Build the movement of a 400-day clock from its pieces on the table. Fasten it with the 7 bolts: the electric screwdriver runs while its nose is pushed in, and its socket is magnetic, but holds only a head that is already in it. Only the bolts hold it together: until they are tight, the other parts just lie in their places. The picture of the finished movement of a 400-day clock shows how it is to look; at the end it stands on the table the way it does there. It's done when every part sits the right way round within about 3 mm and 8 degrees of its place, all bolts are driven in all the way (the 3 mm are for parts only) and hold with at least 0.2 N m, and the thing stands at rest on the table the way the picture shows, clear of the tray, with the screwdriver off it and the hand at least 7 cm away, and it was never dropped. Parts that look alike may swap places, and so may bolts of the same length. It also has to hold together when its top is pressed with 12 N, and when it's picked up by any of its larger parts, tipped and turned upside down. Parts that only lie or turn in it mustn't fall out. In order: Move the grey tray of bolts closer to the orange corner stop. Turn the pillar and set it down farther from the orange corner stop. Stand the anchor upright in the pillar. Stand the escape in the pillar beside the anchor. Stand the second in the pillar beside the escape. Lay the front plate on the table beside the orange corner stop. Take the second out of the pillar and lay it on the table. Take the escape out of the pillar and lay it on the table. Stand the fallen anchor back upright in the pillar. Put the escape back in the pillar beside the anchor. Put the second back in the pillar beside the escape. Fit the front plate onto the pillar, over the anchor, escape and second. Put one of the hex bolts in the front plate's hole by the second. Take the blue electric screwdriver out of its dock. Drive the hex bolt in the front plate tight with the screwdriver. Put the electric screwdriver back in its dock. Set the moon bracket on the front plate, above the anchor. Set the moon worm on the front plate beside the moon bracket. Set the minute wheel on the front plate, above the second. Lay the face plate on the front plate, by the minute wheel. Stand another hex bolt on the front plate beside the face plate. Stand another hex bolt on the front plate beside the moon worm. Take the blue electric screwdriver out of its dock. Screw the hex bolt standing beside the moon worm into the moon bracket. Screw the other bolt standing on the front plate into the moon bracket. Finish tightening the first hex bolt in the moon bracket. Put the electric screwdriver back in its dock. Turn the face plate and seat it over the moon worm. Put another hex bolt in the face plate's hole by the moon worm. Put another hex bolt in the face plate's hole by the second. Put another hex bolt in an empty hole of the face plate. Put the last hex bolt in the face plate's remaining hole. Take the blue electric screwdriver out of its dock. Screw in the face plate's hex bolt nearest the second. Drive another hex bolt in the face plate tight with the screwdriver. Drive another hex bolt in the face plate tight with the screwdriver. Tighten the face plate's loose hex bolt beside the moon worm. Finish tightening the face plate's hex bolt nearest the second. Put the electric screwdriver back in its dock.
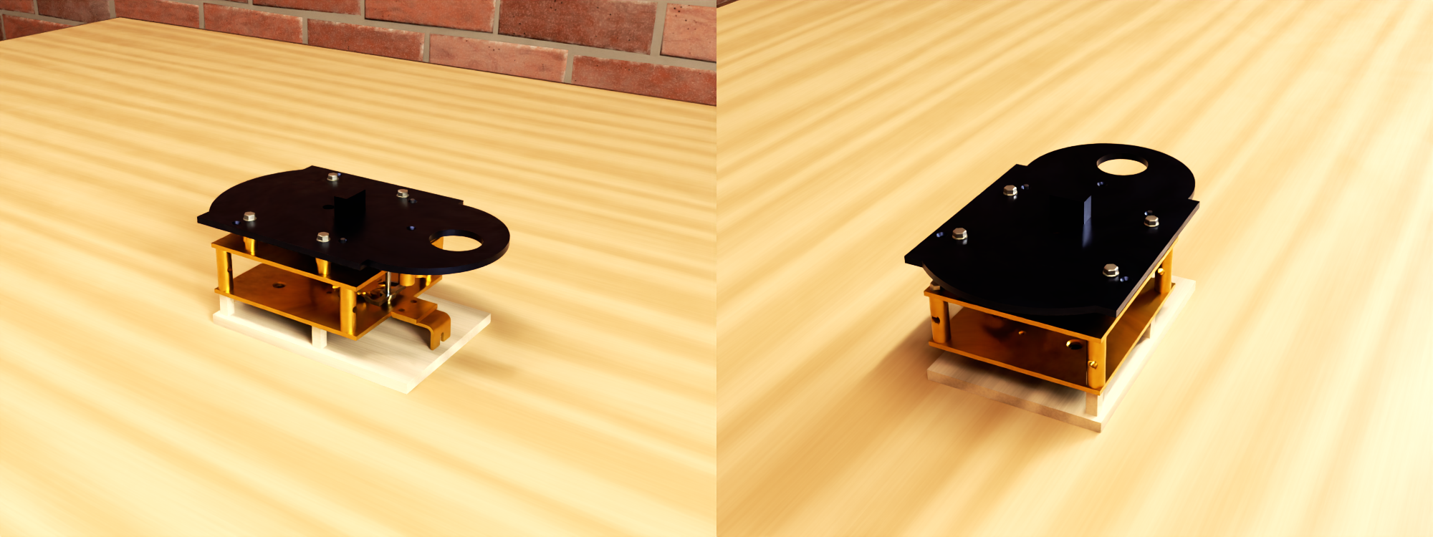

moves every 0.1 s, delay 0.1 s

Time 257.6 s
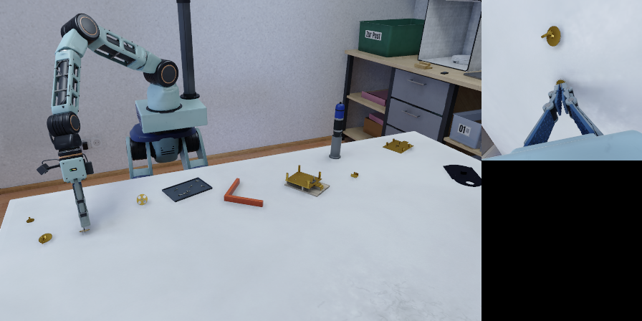C525 R388655483515594469460535585003e373536574

R500489500
R500485500
R499486500
R499490500
R499494499
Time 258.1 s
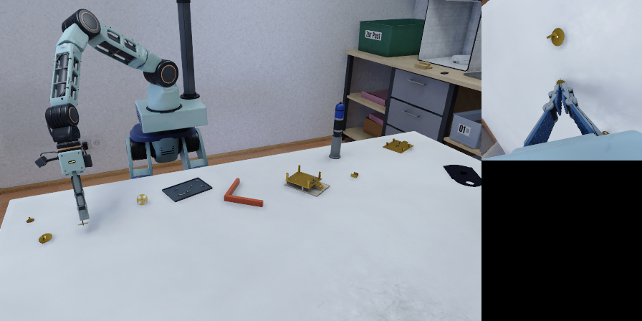C525 R388649483515594469460535585003e374533576

R500497500
hold
hold
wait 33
R501500500500501500500
R505499501501505499500
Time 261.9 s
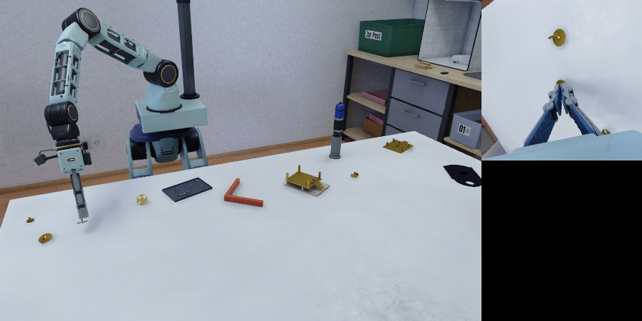C525 R388648483515594469461535585003e374532577

R510498503502509498500
R518497506505516496500
R527497509507524494500
R534495511508530492500
R537495513509533492500
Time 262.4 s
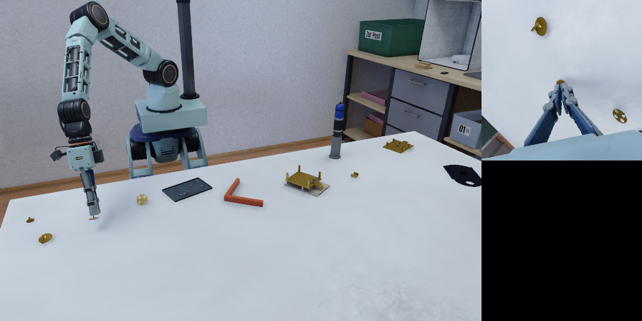C525 R398646487514595472491530595003e382527575

R538495512509535492500
R539495511509536492500
R538494511509535493500
R537494512508535494500
R537494513508536494500
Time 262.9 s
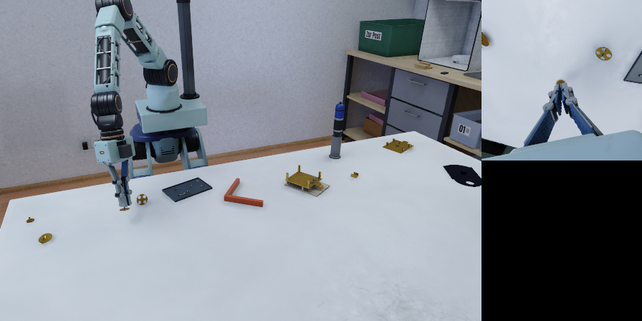C525 R419643494511597479555511583003e404518573

R537494513507536494500
R538495513507536495500
R538496513507536496500
R539495513507536496500
R538494513507536497500
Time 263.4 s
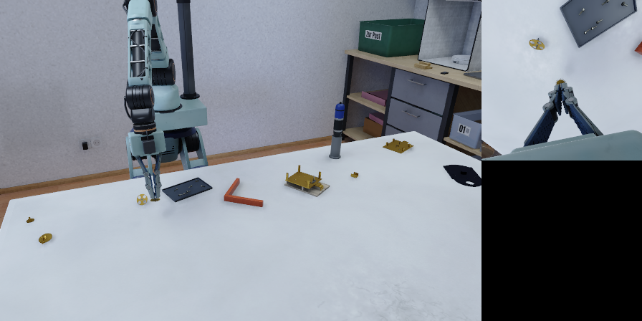C525 R441640500508599485596497529003e426514575

R537495513506536498500
R537495512505536498500
R537495512505536498500
R538495512505536499500
R539496513505537500500
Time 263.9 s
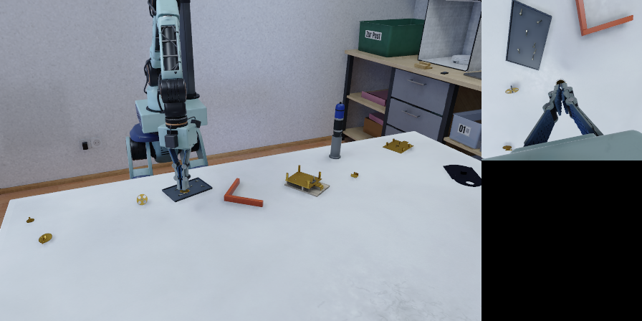C525 R460637506505599491594493468003e444514579

R538495513505537500500
R532496512504533500500
R527497510503528501500
R520498506502520501500
R512499503501512500500
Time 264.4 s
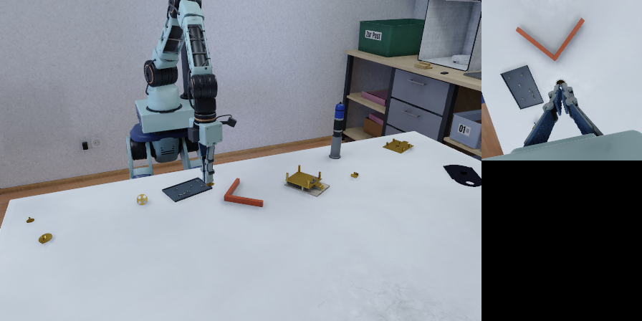C525 R479635512500600497557498418003e459517583

R505499502
R501499501500502500500
hold
hold
hold
B500501500
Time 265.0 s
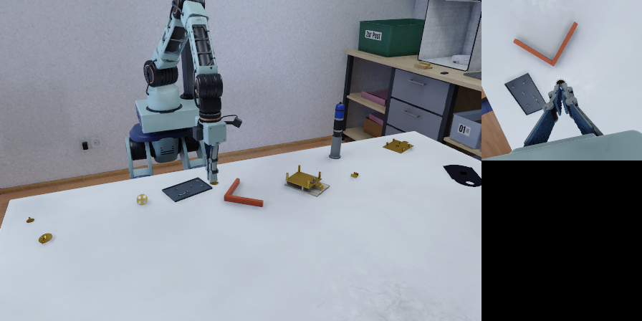C525 R482634512500600498547499412003e461518584

B500504500
B500507500
B500511500
B500515500
B500519500
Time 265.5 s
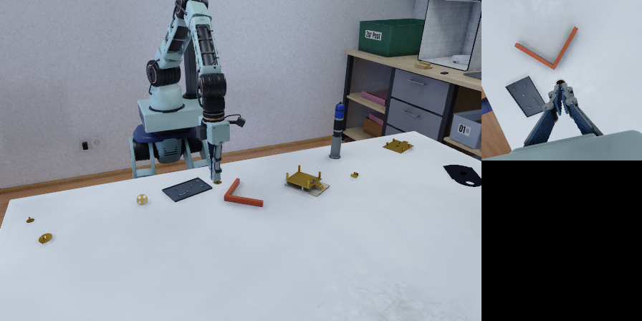C525 R485634514500600498547499412003e464518585

B501522500
B501525500
B500527499
B500530499
B501532500
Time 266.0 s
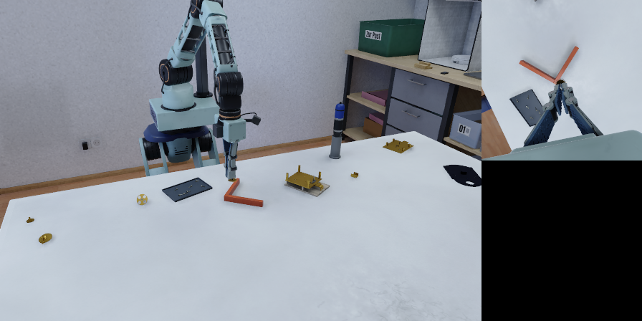C525 R497634518500600498547499412003e475518589

B501534500
B500535500
B500536500
B501538500
B501538499
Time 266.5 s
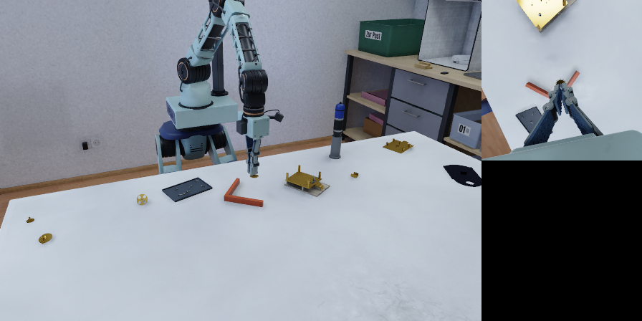C525 R515634524500600498547499412003e493518596

B501538499
B500539500
B500538500
B500537500
B501535500
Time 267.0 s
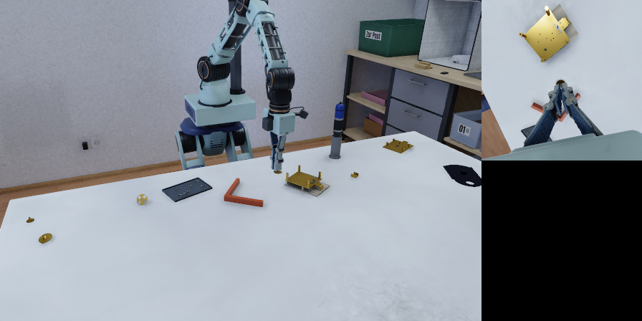C525 R533634531500600498547499412003e513518602

B501533500
B501533499
B500530499
B500528500
B500524500
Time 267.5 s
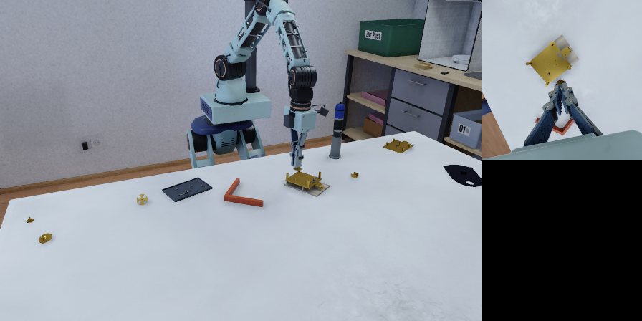C525 R551634537499600498547499412003e530518608

B501521500
B501518500
B500515500
B500511500
B500507500
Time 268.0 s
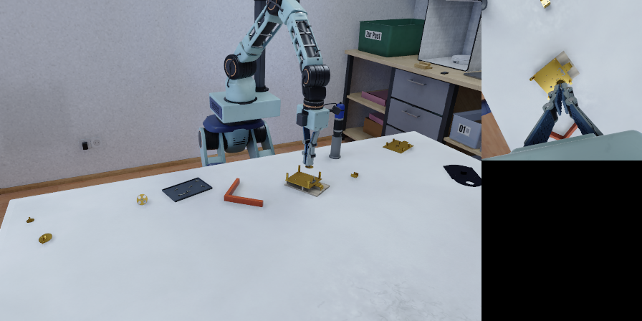C525 R561634540499600498547499412003e540518612

B500504500
hold
hold
hold
hold
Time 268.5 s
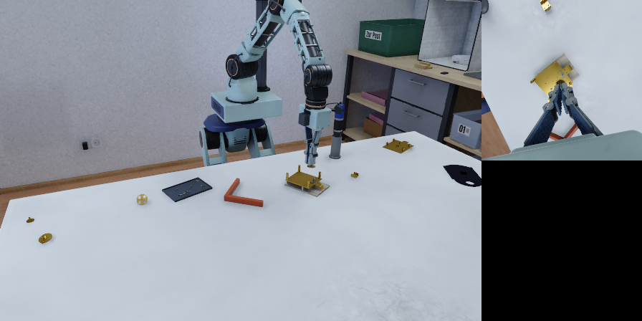C525 R562634541500600498547499412003e542518613

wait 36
R500501500
R500504501
R499509502
R498515503
R498520504500499499500
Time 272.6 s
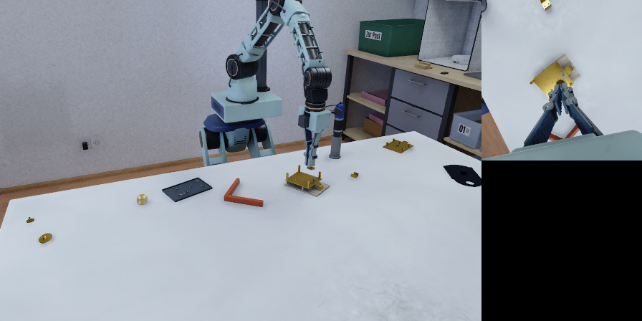C525 R562637541500600498547499412003e542519612

R499522505
R499519504499499499500
R499513503
R499507502
hold
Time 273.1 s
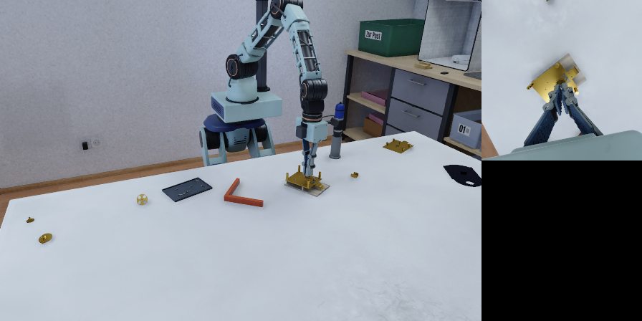C525 R562646543501600498548498412003e543521610

R500501500
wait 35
R500501501
R500502501
R500503500
hold
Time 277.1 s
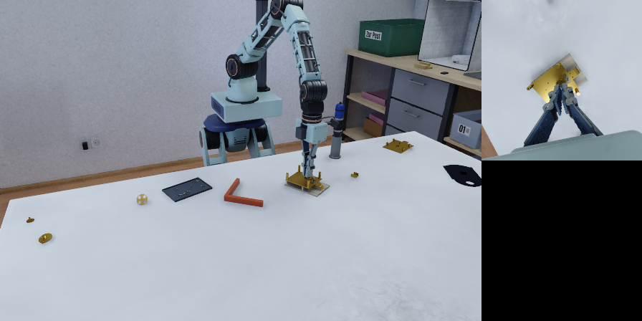C525 R562647544501600498548498412003e543522610

hold
hold
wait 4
R500500500500500501500
R501500500501500502500
hold
